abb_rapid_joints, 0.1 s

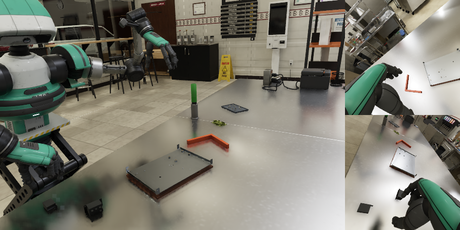R joints 78 74 -71 111 109 -60 -30, 458 -209 135, -11 7 -99, 47 89 1, 32, tips 15 14 125, 15 78 126, 7 43 72, -10 40 64, -21 39 58. L joints 64 63 -11 118 70 -108 31, 462 322 352, 0 0 -100, -100 0 0, 96, tips 15 12 123, 21 -106 124, 4 -106 125, -13 -107 122, -28 -104 102. Torso joints 206. Base. Camera 1054 -490 484, -52 79 -32, 84 54 -6
T_ROB_R: MoveAbsJ [78.2,73.9,-71.5,111.3,108.5,-59.6,-30.1], vmax, fine, tool0;
T_ROB_R: g_MoveTo 32.2;
T_ROB_R: Set_thumb [14.8,13.8,125.0];
T_ROB_R: Set_index [15.1,78.5,125.6];
T_ROB_R: Set_middle [6.6,43.5,71.8];
T_ROB_R: Set_ring [-9.6,40.3,64.0];
T_ROB_R: Set_little [-21.1,38.8,58.2];
T_ROB_L: MoveAbsJ [63.8,62.7,-11.0,118.1,69.7,-108.4,31.5], vmax, fine, tool0;
T_ROB_L: g_MoveTo 96.0;
T_ROB_L: Set_thumb [15.0,12.0,123.1];
T_ROB_L: Set_index [21.1,-105.7,124.2];
T_ROB_L: Set_middle [4.0,-106.2,125.3];
T_ROB_L: Set_ring [-12.6,-106.9,121.5];
T_ROB_L: Set_little [-28.2,-104.4,102.2];
Set_torso [205.7];
Set_base [0.0,0.0,0.0];

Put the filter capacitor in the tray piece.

T_ROB_R: MoveAbsJ [73.7,72.5,-73.0,110.8,111.3,-60.3,-38.0], vmax, fine, tool0;
T_ROB_R: g_MoveTo 26.7;
T_ROB_R: Set_thumb [14.8,16.7,124.0];
T_ROB_R: Set_index [15.1,76.7,125.1];
T_ROB_R: Set_middle [6.6,43.5,73.4];
T_ROB_R: Set_ring [-9.7,41.0,65.5];
T_ROB_R: Set_little [-20.8,38.9,59.7];
